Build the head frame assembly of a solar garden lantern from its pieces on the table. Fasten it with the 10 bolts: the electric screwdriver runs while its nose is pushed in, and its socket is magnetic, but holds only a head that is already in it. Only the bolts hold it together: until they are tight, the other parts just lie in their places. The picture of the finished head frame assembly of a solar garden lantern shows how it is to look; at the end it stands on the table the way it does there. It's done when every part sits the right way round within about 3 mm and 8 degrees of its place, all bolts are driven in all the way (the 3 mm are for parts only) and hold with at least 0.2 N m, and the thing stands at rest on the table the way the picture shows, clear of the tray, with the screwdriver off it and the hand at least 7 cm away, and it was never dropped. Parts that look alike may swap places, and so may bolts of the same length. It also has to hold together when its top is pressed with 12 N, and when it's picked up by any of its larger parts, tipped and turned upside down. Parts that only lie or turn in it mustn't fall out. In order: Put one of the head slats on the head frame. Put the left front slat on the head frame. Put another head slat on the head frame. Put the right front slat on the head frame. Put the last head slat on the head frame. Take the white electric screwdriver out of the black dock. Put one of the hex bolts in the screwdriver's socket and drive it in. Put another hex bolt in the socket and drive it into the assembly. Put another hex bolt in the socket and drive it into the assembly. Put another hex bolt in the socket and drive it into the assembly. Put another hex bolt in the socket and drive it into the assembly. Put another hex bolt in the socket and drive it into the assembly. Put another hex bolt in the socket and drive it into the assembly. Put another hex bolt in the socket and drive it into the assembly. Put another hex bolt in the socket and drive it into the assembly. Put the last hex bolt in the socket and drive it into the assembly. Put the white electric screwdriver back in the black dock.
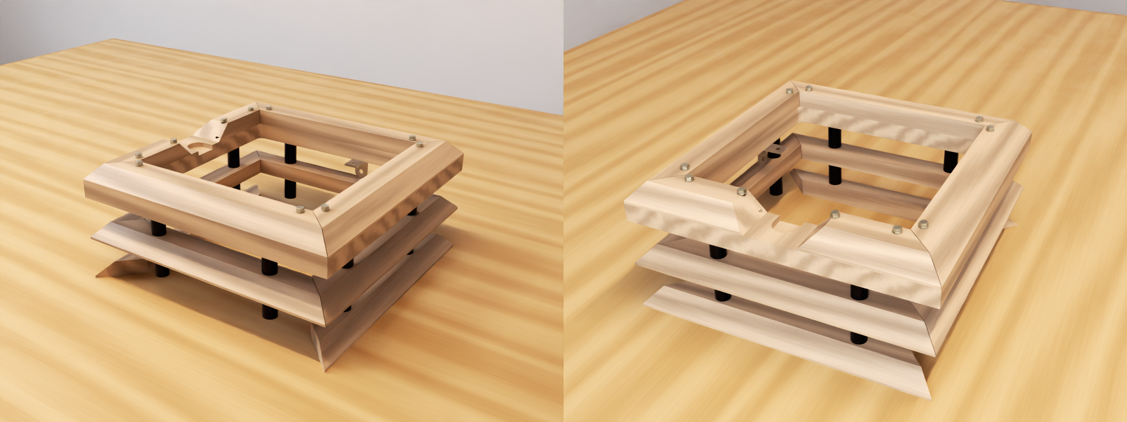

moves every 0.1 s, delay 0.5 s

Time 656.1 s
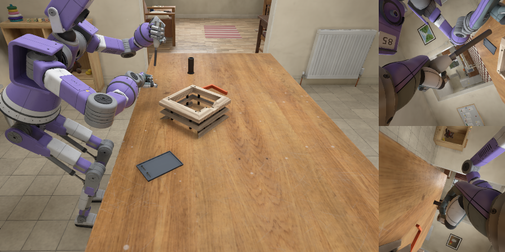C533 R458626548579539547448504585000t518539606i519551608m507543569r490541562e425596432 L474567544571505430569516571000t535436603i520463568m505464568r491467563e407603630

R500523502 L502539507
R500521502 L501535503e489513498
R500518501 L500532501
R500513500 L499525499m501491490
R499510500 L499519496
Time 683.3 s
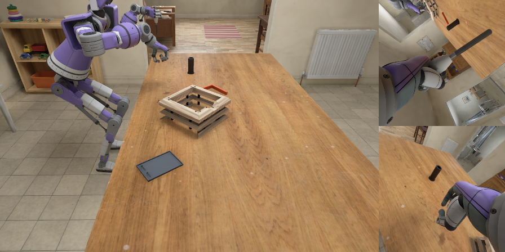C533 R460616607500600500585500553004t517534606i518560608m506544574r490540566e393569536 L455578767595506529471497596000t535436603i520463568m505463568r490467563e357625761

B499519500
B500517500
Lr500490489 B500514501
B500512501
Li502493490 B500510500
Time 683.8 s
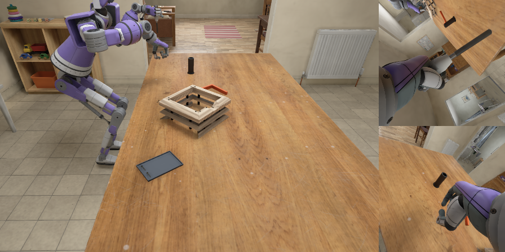C533 R459616620501600500585500553004t517534606i518560608m506544574r490540566e393569549 L454578780596506529471497596000t535436603i520462568m505463568r490467563e357625774

B500508500
B500505500
B500503500
Lr499490489
hold
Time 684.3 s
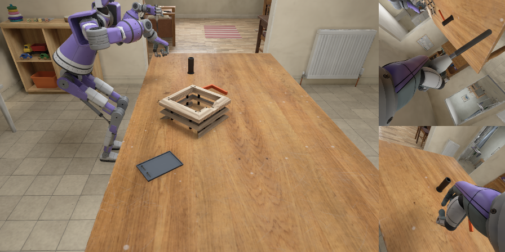C533 R459616628501600500585500553004t517534606i518560608m506544574r490540566e393569556 L454578788595506529471497596000t535436603i520462568m505463568r491467563e357625782

Li501493490
hold
hold
hold
hold
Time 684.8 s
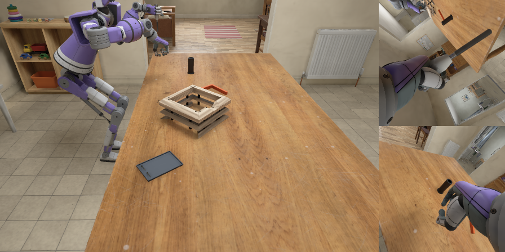C533 R459616630501600500585500553004t517534606i518560608m506544574r490540566e393569558 L454578790595506529471497596000t535436603i520463568m505464568r491467563e357625783

hold
Lm500491490
hold
hold
hold
hold
Li500493490
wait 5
R499497497500498500500
R497492494500495500500 Lr498490489
R494485490501491501500 Li501493491
R491479485501486502500
R489473480501480502500 Lr499490489
R487469477501477502500
R486468474502474503500
R486469472501472504500 Li502493490
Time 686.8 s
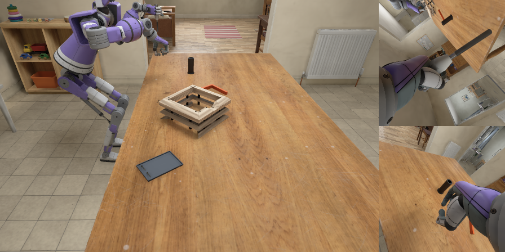C533 R458613629501600500582500557004t517534606i518560608m506544574r490540566e390569556 L454578790595506529471497596000t535436603i520463568m505464568r490467563e357625783

R487471470501471504500
R488475468500470504500
R490483470500470504500 Lr500490489
R492489471499470505500e516493507
R495497471498470505500
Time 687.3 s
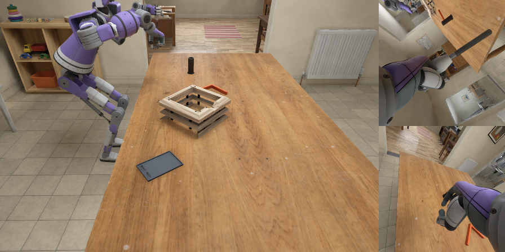C533 R451598617497600502554500584004t517534606i518560608m506544574r490540566e384567554 L454578790595506529471497596000t535436603i520463568m505464568r490467563e357625783

R497504471498470504500 Lm500491491
R501513471498470504500
R504519472497470504500e522499511 Li501493491
R507525474496472504500e519491511 Le501501501
R508530474496473503500e516482512
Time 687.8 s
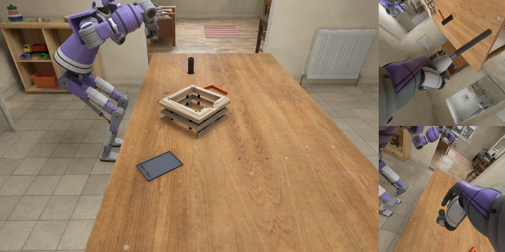C533 R445588601491600499503501600004t517534606i518560608m506544574r490540566e389565556 L454577790595506529471497596000t535436603i520463568m506464568r491467563e357625783

R509533474497475502500e516483513
R510535475497476501500e517490514 Lr499490489
R510540476496477501500 Le499501502
R511540478496478501500 Li500493490
R511543479497478501500
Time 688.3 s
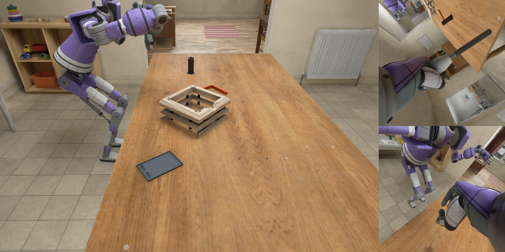C533 R447598586488599490451503587004t517534606i518560608m506544574r490540566e399562562 L454578790595506529471497596000t535436603i520463568m506464568r491467563e357625783

R511544481497479501500
R512542482497480500500
R513543482497481500500
R512541483497483500500
R510536486497485500500
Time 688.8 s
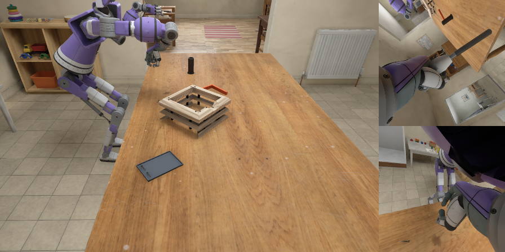C533 R452617573491598481420504559004t517534606i518560608m506544574r490540566e409562568 L454577790595506529471497596000t535436603i520463568m505463568r491467563e357625783

R507528490498488499500
R505519494499492499500 Li501493491
R503510497499496499500
R502504499499498500500
hold
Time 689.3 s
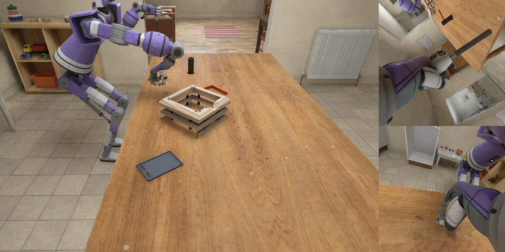C533 R458639564497597475404504529004t517534606i518560608m506544574r490540566e417572575 L454578790595506529471497596000t535436603i520463568m505463568r491467563e357625783

hold
hold
Li502493490r498490490
hold
hold
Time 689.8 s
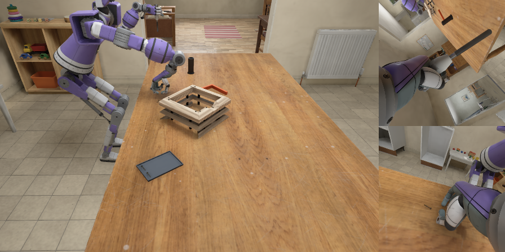C533 R460646561500596473402505519004t517534606i518560608m506544574r490540566e419575576 L454578790595506529471497596000t535436603i520462568m505463568r491467563e357625783

Lr499490489
hold
hold
hold
Li501493490
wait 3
R499502497500501500500 Lr500490489
R499503492500504499500
R498506486500507499500
R497509481500509500500
R497511482500507500500
R498510489500504500500 Li500493490
R499509496500502500500
R500508498
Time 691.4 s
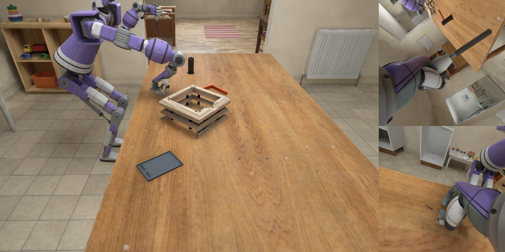C533 R460647559500596473403506523004t517534606i518560608m506544574r490540566e418576576 L454578790595506529471497596000t535436603i520463568m505463568r491467563e357625783

R500505499
R500504500
hold
Li501493490r499490488
hold
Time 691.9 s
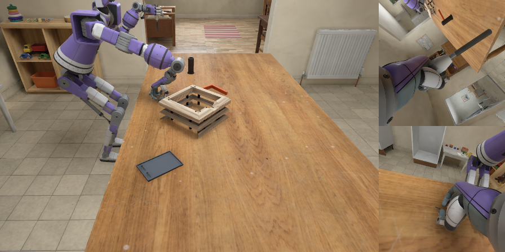C533 R458652553497596474405505532004t517534606i518560608m506544574r490540566e420582579 L454578790595506529471497596000t535436603i520462568m505463568r491467563e357625783

Ri499501501
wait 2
Ri499501502
Rt500505500i500496501
hold
Ri500495500
Ri500495500
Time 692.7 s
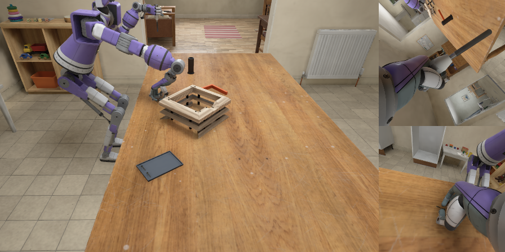C533 R458653553497596474405505532003t517534606i518560607m506544574r490540566e420582579 L454578790595506529471497596000t535436603i520463568m505463568r491467563e357625783

Ri500495500 Li502493490
Rt500501500i500496500 Lr498490489
Rt500503500i500501500
Rt500500499i500499499 Lm500491490
Rt500501499i500498499m500500497r500500497 Lr499490489
hold
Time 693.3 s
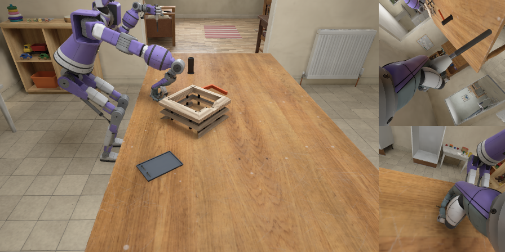C533 R458653553497596474405505532000t517539606i519554607m506544574r490540566e420582579 L454578790595506529471497596000t535436603i520463568m505463568r491467563e357625783

Rm500500497r500500497
Rm500500497r500500497
Rm500500497 Li501493491
Rm500500497r500501498
Rm500500497r500501498
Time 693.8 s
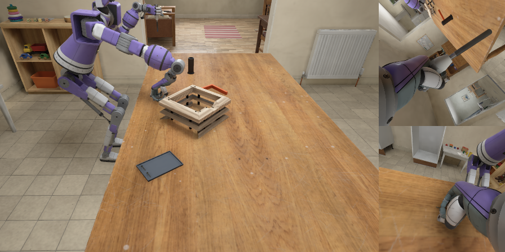C533 R458653553497596474405506532000t517539606i519553607m506544571r490540563e420582579 L454578790595506529471497596000t535436603i520463568m505464568r490467563e357625783

R500499500
R500496500e499493498
R499492500t500502499 Lr500490489
R499491500i500498499
hold
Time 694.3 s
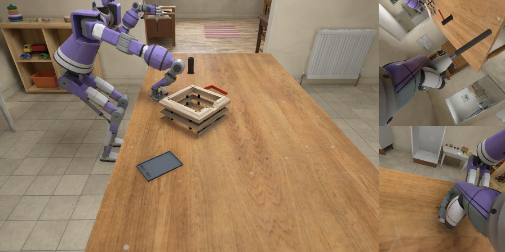C533 R458653553497596474405506532000t517539606i519553607m507544567r490541559e420582579 L454578790595506529471497596000t535436603i520463568m505464568r490467563e357625783

hold
Li500492490
Lr499490489
Rt501502500
Lm500491491
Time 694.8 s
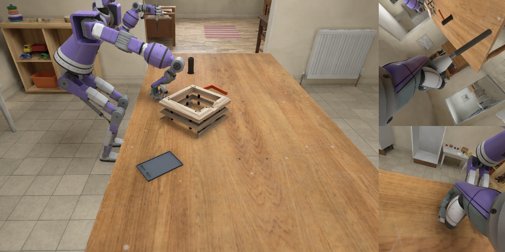C533 R458650553497596474405506532000t517539605i519553607m507544566r490541559e420579578 L454577790595506529471497596000t535436603i520463568m506464568r491467563e357626784

Rt500501500
Ri500498499m500500501
Rr500500501
Rm500500502 Li501493490
Rr500500502
Ri500499499
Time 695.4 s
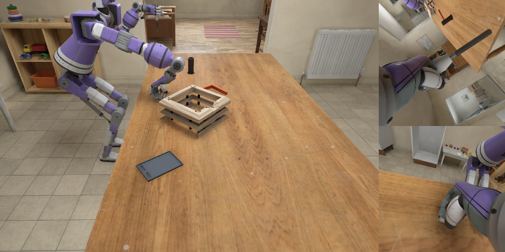C533 R458650553497596474405506532000t518540606i519553607m507544566r490541559e420579578 L454578790595506529471497596000t535436603i519462568m505463568r491467563e357626784

Rt501500500m500500501
Li502493491
Rm500500501
Rt499500500r500499501
Rm500500501
hold
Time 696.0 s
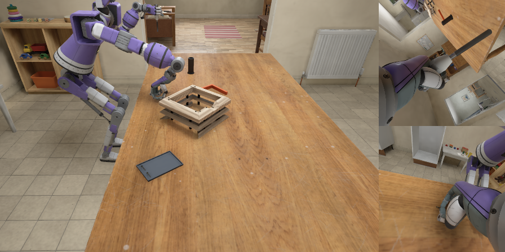C533 R458650553497596474405506532000t518540606i519553607m507544568r490541561e420579578 L454578790595506529471497596000t535436603i520463568m505463568r491467563e357626784

hold
Li501493490
hold
hold
hold
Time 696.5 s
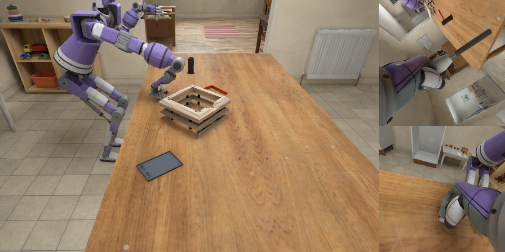C533 R458650553497596474405506532000t517539606i519553607m507544569r490541562e420579578 L454578790595506529471497596000t535436603i520463568m506463568r491467563e357626784

hold
R500498501 L500499499
R499495506502501499500 L501499496500501501500
R498491512503502498500 L501500493499502500500r498490489
R497486520505502498500 L501500492499503500500i500493490
R495485527508503498500 L502500490499504500500
R494485535511505496500 L503501486499505501500r499490489
R493489540512505496500e484489485 L504501483499506501500
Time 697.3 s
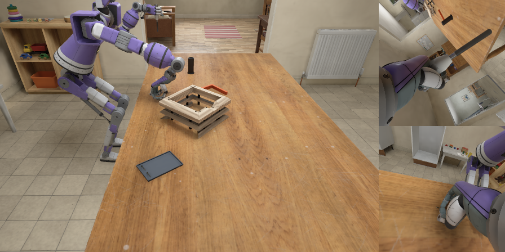C533 R458649554497597475405506532000t517539606i519553607m507544569r490540562e419578577 L454578789596506529471496596000t535436603i520463568m506463568r491467563e357625784

R491494544512506495500 L503500481499507500500e503500498
R490497547513506495500e483497487 L503501479498508500500
R491498548513506495500 L503501476498508501500
R491502547513506495500 L504503474498509501500i501493491
R492501547513506494500 L506502475498509500500
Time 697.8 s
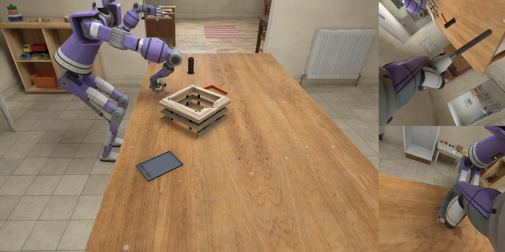C533 R457643568502599487408507538000t517539606i519553607m507544569r490540562e411572569 L455578784597506522478498598000t535436603i520463568m505463568r490467563e358626784

R492501545513506493500e487502491 L506501475498509500500r500490489
R492501545513506493500 L505501475499509501500
R492501546513506493500 L504501475499509501500
R491502547512506493500 L504501475498509501500i502493490
R491503547512506492500e493504495 L505501475498509501500
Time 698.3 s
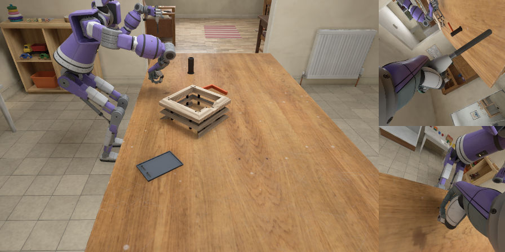C533 R453642594512599507413507549000t517539606i519553607m507544569r490540562e403572563 L457579771600506507493501600000t535436603i520463568m505463568r490467563e360626781

R491502547512506492500 L505501475498509500500
R491500548512506492500 L505501475498509500500
R492500549512506491500 L505500475499509501500
R492502549512506491500e503505502 L505502474499509501500r499490489
R491502548511505491500 L505502475498509501500
